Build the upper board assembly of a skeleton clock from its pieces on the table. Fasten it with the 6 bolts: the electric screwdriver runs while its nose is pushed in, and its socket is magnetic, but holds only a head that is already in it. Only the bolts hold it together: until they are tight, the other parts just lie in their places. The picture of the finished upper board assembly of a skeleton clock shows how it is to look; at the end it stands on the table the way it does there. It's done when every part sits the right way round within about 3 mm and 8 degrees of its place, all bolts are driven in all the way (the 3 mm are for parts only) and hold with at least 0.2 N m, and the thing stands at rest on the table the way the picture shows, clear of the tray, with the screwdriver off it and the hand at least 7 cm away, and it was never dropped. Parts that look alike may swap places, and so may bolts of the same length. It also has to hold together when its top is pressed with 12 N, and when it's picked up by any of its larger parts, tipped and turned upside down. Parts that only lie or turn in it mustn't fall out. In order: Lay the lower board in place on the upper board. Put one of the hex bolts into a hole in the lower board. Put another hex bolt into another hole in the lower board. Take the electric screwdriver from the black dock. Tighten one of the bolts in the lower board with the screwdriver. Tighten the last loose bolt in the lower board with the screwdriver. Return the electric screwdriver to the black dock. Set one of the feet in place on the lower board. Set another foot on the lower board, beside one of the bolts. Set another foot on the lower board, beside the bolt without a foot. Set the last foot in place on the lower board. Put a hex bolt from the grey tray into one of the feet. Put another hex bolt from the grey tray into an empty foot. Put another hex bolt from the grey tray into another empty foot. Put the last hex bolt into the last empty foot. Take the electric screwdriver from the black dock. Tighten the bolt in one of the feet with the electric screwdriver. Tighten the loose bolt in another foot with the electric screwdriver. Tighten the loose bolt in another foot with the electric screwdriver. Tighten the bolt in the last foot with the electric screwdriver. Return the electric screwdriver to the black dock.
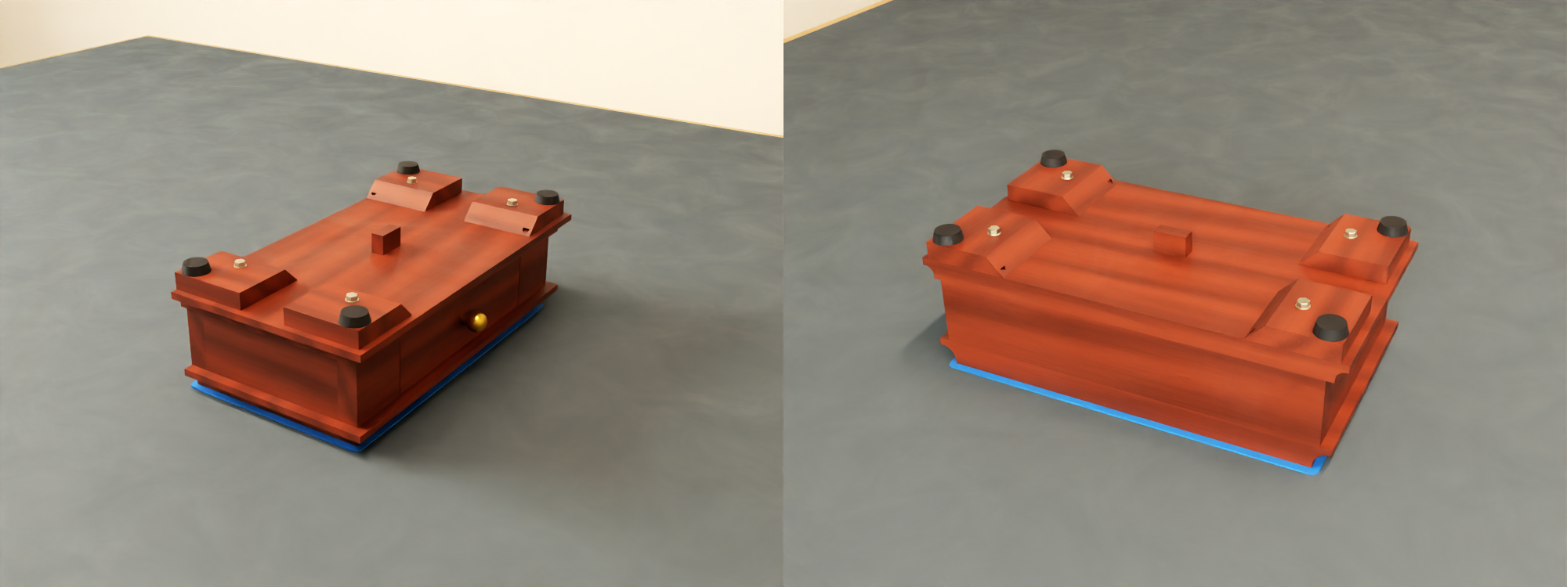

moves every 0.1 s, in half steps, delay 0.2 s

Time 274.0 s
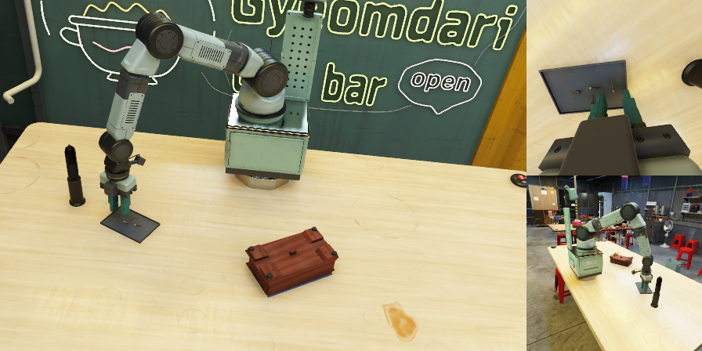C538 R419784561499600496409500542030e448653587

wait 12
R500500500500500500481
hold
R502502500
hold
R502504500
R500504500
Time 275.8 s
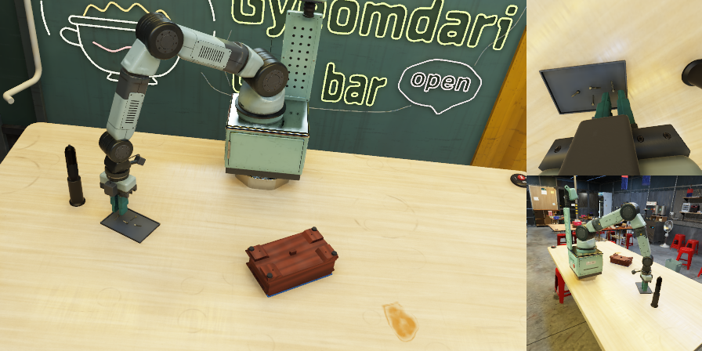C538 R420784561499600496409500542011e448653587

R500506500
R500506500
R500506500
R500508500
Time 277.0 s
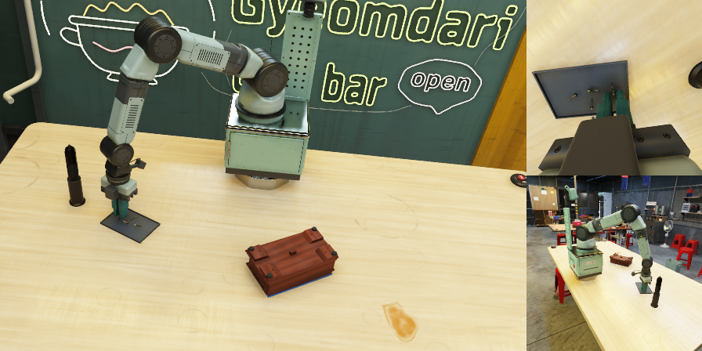C538 R420788561499600497409500542011e447656586

hold
hold
hold
hold
R500500500500500500489
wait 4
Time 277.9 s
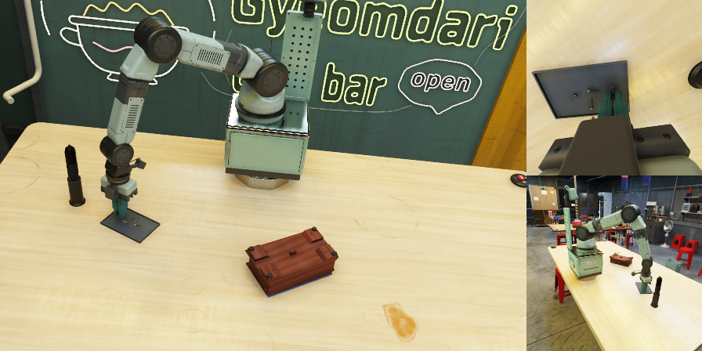C538 R420788561499600497409500542006e447656586

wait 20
R500492500
R500476498
R511458495502496498500
R535444491508488497500
R564444486515476493500
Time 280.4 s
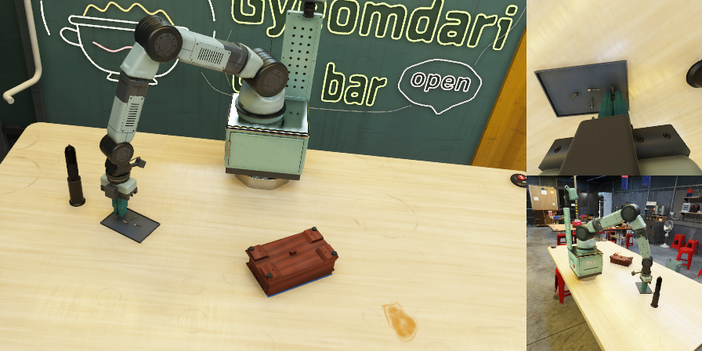C538 R420786561499600496409500542006e448654587

R584456482521468492500
R597472477525462492500
R601484473529460495500
R599488473528460497500
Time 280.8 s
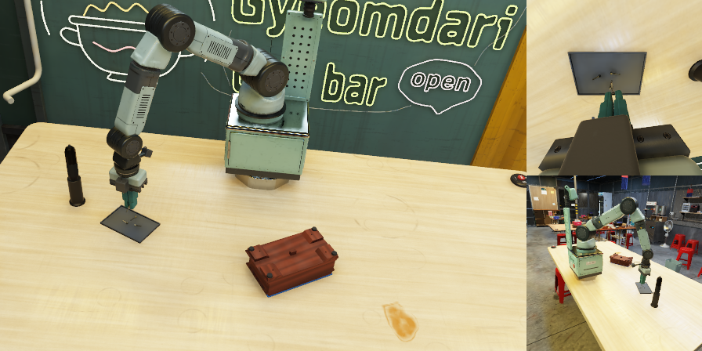C538 R431775559502600506404501528006e458644582

R601488471528460499500
R601486473528460501500
R601484473528458503500
R597482475526460504500
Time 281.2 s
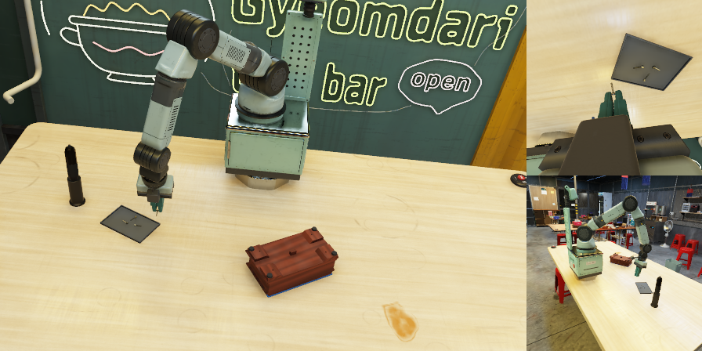C538 R452772554500597526400500499006e474642568

R597482473526460504500
R595484473528460507500
R597486469527460511500
R593488468525460512500
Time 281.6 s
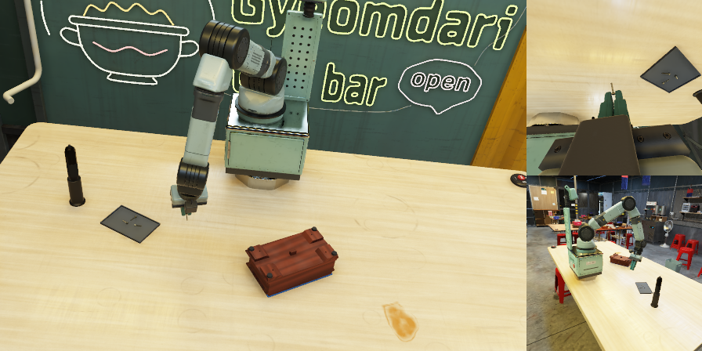C538 R473768548487590542405500470006e494642557

R593488468523460514500
R591486470523460516500
R593484468521460516500
R591482466520460518500
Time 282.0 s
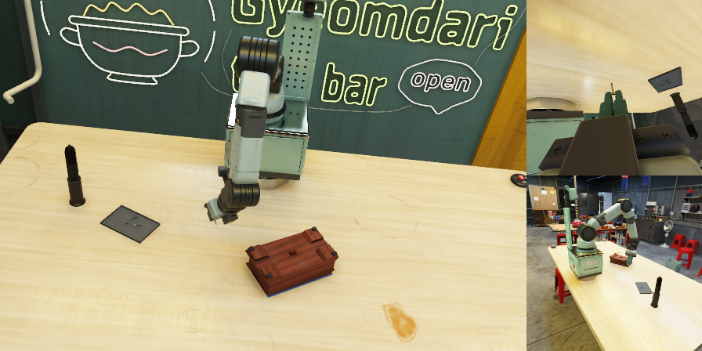C538 R492765542466579550417500444006e515646550

R594482464518458520500
R596482463518458522500
R592482462516460524500
R592482460514460523500
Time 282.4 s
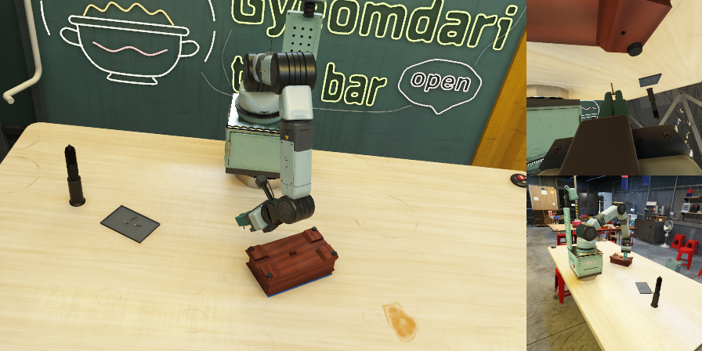C538 R512762535441566547438500422006e536652548

R594482460512460523500
R594484462510460525500
R594482462508460527500
R594482460506460527500
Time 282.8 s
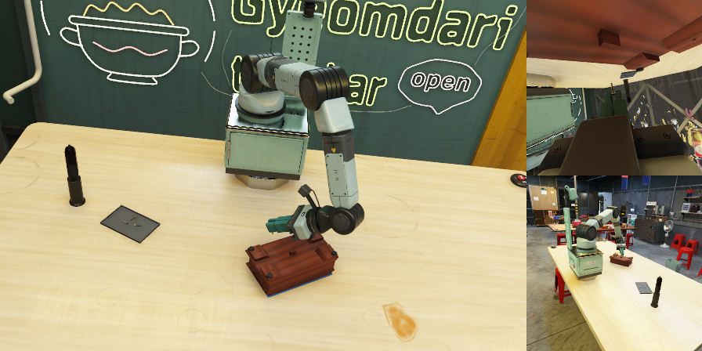C538 R532758527420550532463501407006e556662550

R596482457504458526500
R592488458502460526500
R586498460500464524500
R571510466498470520500
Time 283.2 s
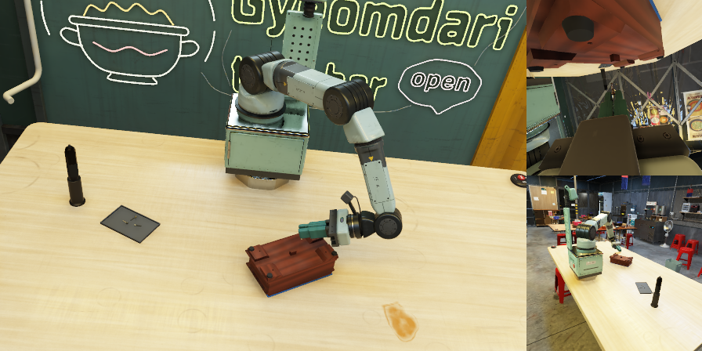C538 R552754519406532509491501400006e573673556

R555526475499476516500
R534534483499484510500
R515534491
R502522496
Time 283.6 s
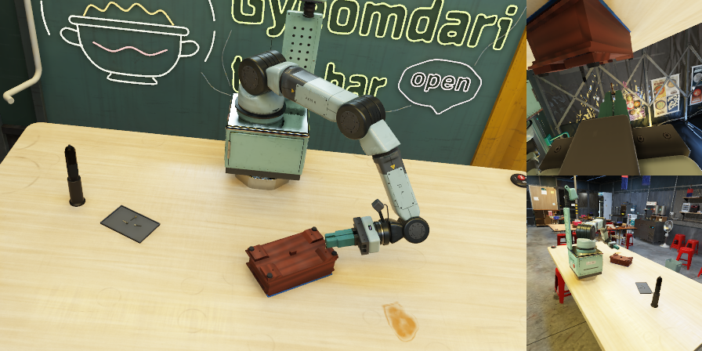C538 R568756513402518488513500401006e584688563

hold
hold
R500502500500500500500
R500502500
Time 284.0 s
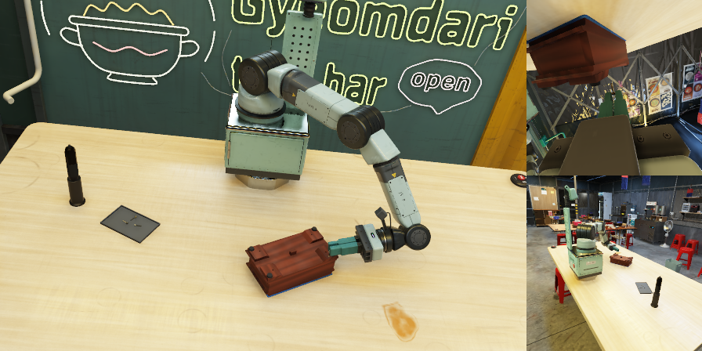C538 R570760512403516484516500401006e585695564

hold
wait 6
R500500502
R499500508
R499500512
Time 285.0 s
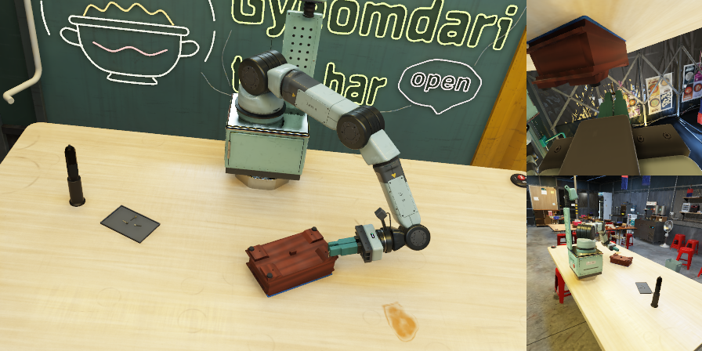C538 R569761512403516484516500401006e585695564

R499502512
R499502512
R499502512
R499502512
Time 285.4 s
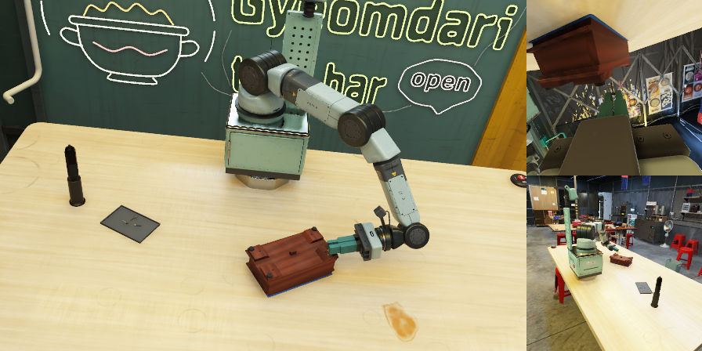C538 R569761514403516484516500401006e586693564

R499504512
R499504512
R499504510
R499502510
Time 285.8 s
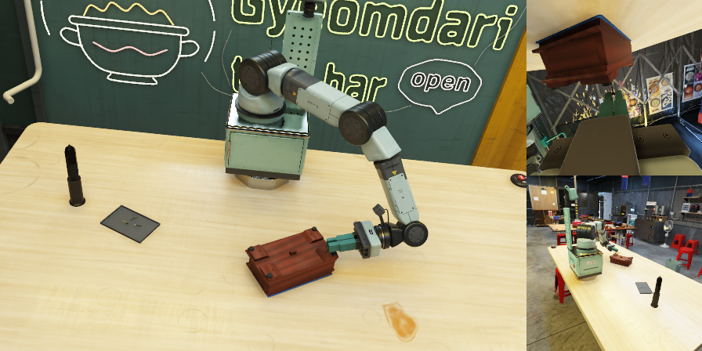C538 R569761516403516484516500401006e586692565

R499502510
R499502508
R500504504
hold
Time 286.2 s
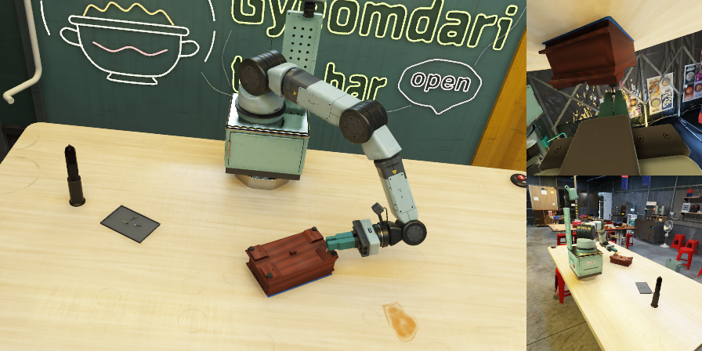C538 R569762518403516484516500401006e587691565

R500504500
hold
R500502500
R500502500
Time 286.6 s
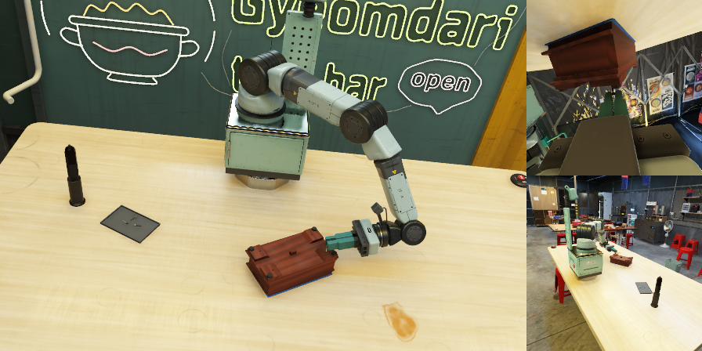C538 R569763519403516484516500401006e587692565

hold
R500502500
R500502500
R500504500
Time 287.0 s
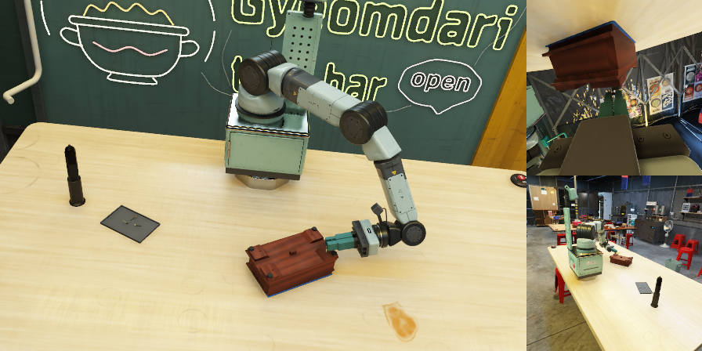C538 R569763519403516484516500401006e587692565

hold
R500502500
R500502500
R500504500
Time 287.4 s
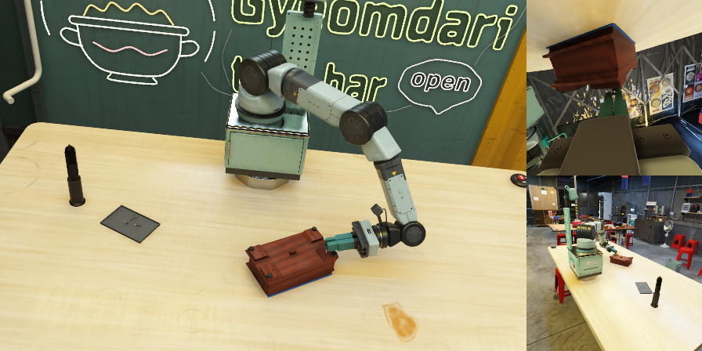C538 R569764519403516484516500401006e587693565

R500506500
R500506500
R500506500
R500506500
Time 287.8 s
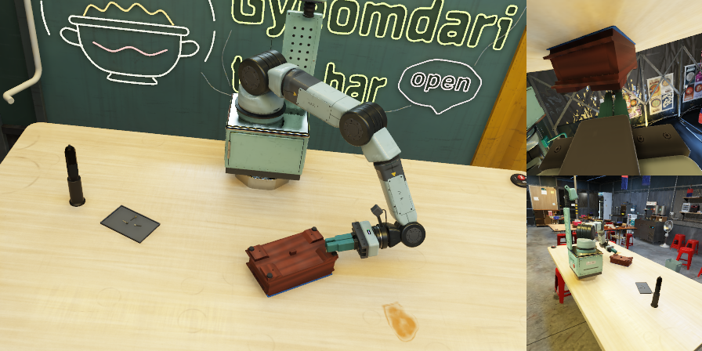C538 R569764519403516484516500401006e587693565

hold
R500504500
hold
R500502500
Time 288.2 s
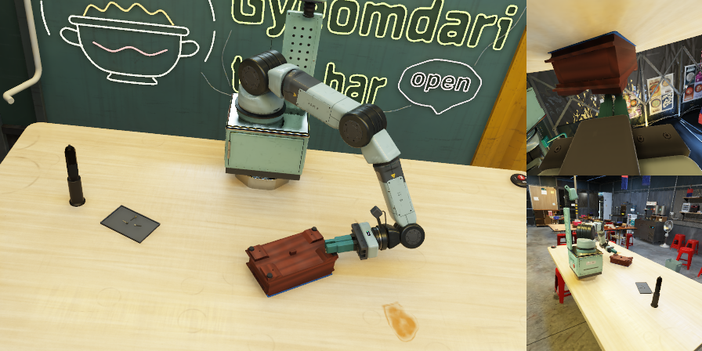C538 R569766519403516484516500401006e587695565

R500502500
hold
R500502500
R500502500
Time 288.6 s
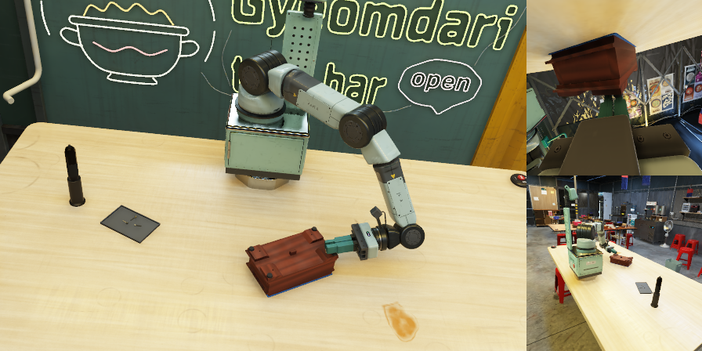C538 R569766519403516484516500401006e587695565

hold
hold
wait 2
Re527504529
R500502500500500500514
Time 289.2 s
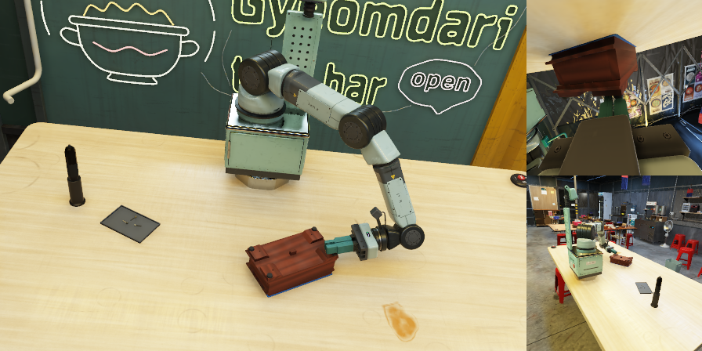C538 R569766519402516484516500401006e587696565

R500502500500498500506
hold
hold
hold
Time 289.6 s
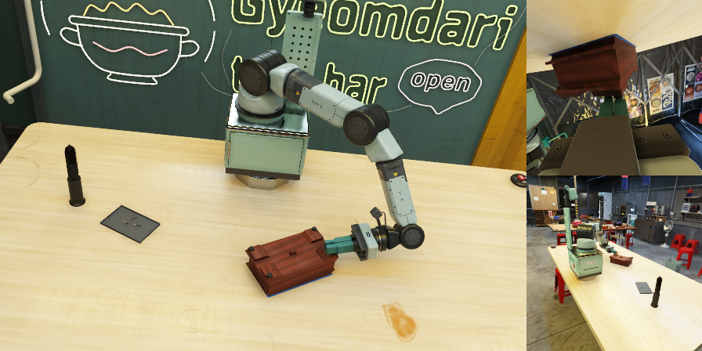C538 R569766519403516484516500401008e590696569

hold
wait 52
R500488500
R500472500500500500518
R484454505500510496500
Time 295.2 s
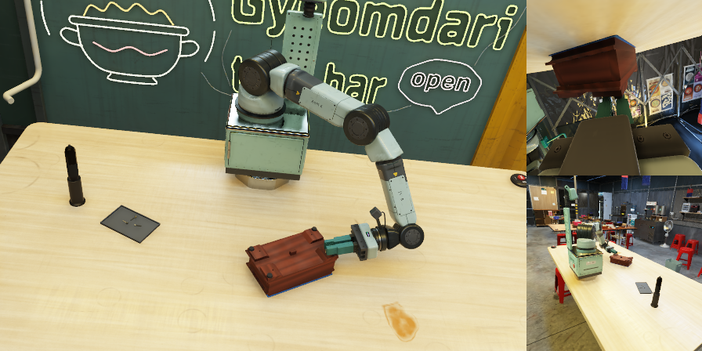C538 R569767519403516484516500401012e590696569

R459446514501522488500
R431460528500534480500
R412486540498544474500
R400506543499550472500
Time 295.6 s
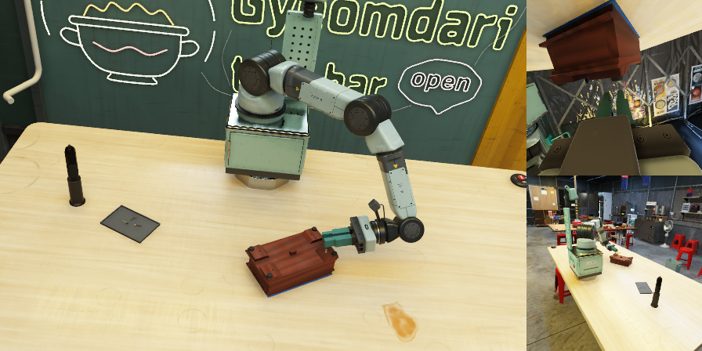C538 R565758520402519491509500400012e588685567

R400514541497552472500
R402518539492552473500
R402518539488552473500
R406516540486550473500
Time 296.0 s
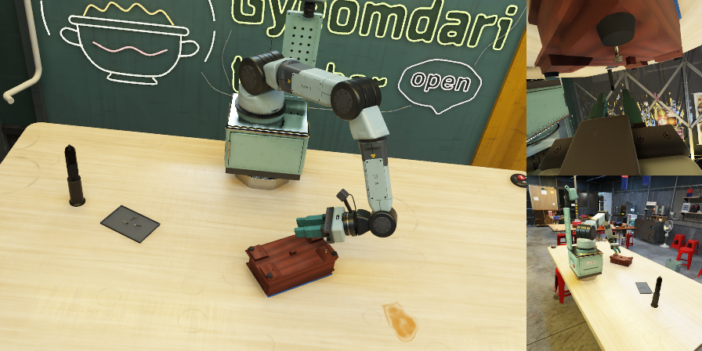C538 R545758528410538521477500403030e575670558

R404512537484552474500
R404514535482552476500
R407516532482550478500
R407516530480550480500
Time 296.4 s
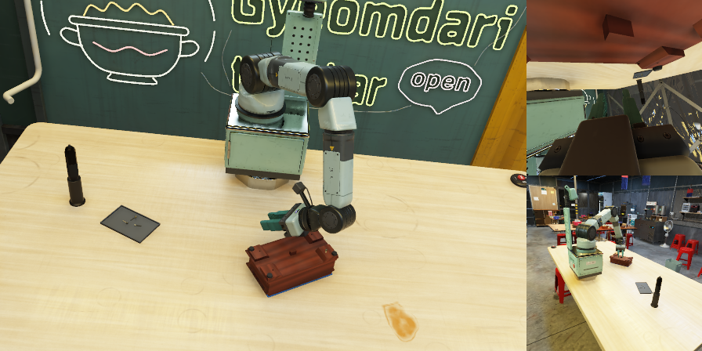C538 R525761536432556547443500418030e555659551

R409516526478550482500
R407516524475550484500
R405516525473550485500
R407514526473550489500
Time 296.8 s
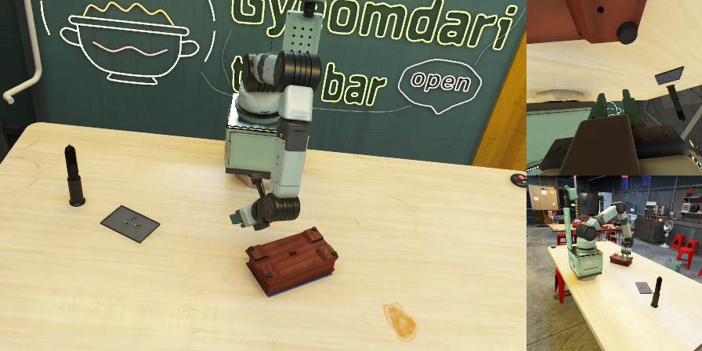C538 R506765542461572557417500444030e533651548

R405512525473550491500
R405512525470550493500
R403512525470550497500
R399512525470552501500
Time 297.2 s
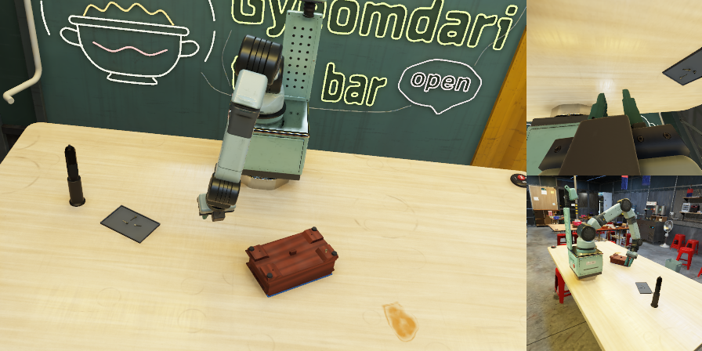C538 R486768547488585551403500477030e510645551

R399512525472550503500
R399512523471550505500
R400514519471550507500
R398514519473548510500
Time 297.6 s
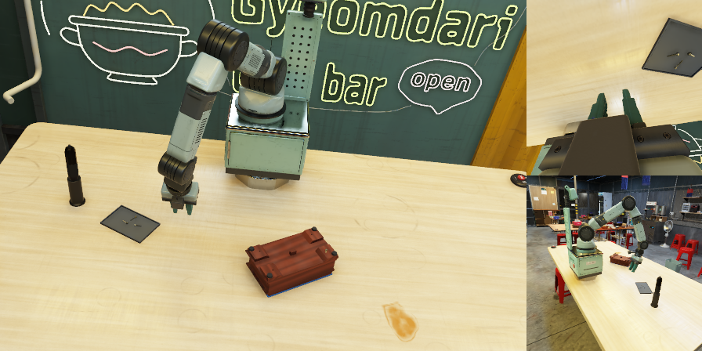C538 R465770552504594533401500514030e488642559

R398514521475548512500
R406518521479544512500
R424524517483534512500
R444534515487524511500
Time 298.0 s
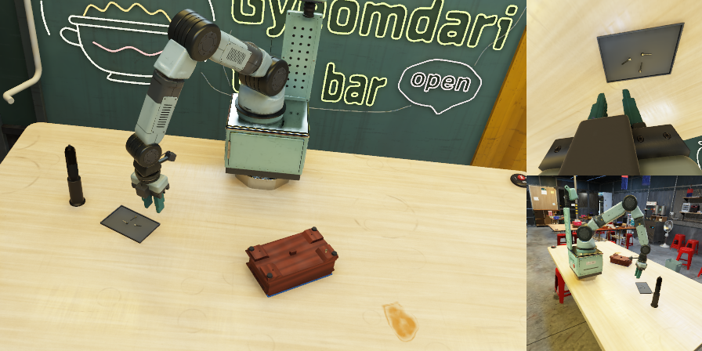C538 R444773556507599512412500548030e471642570

R463544511491518507500
R482542504496510504500
R494532501
R500518500
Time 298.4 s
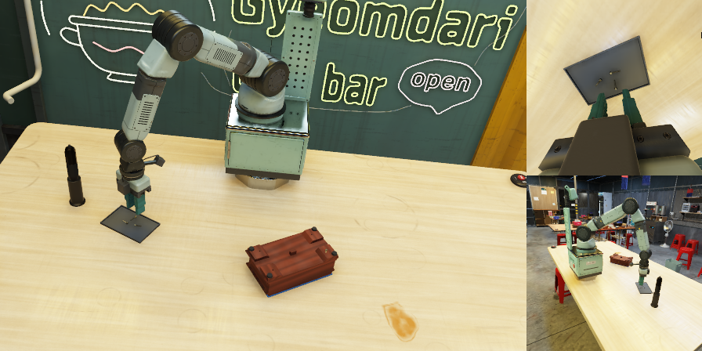C538 R431780559501600501424500565030e461647575

hold
hold
hold
hold
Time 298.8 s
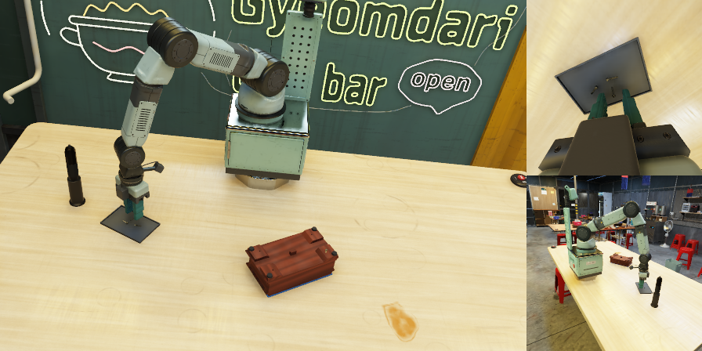C538 R431785559501600501425500566030e458651575

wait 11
R498502498500500500481
R498502496
R500502496
R500502498
R500504498
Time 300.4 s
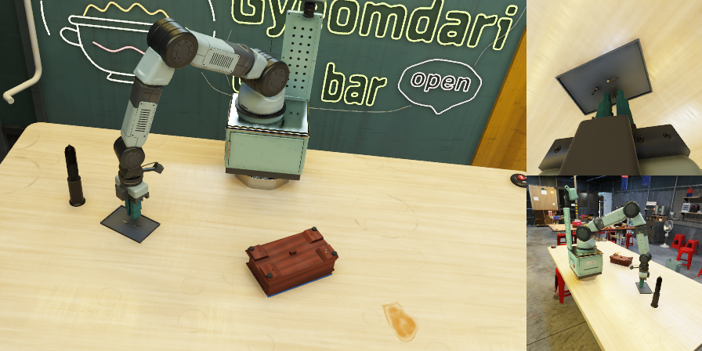C538 R430785559500600501425500566011e458651575

R500506500
R500506500
R500506500
R500506500
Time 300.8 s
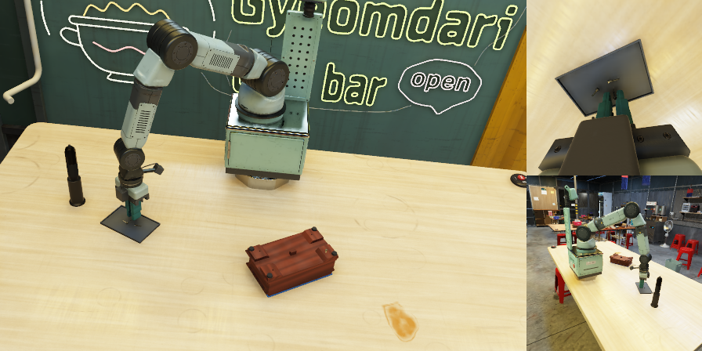C538 R430786558501600501425500566011e458652574

R500508500
R500508500
R500506500
R500504500
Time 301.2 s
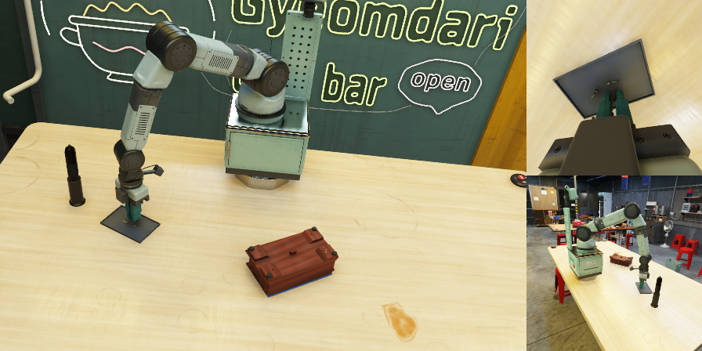C538 R430787558501600501425500566011e458653574

R500504500
R500504500
R500500500
hold
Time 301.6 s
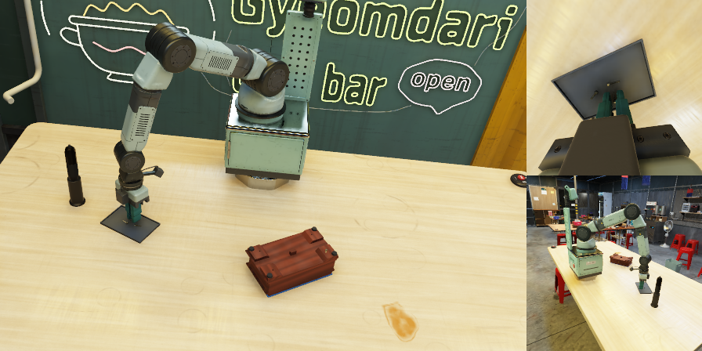C538 R430788558501600501425500566011e457654574

hold
hold
hold
R500500500500500500489
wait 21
R498492500
R496478502
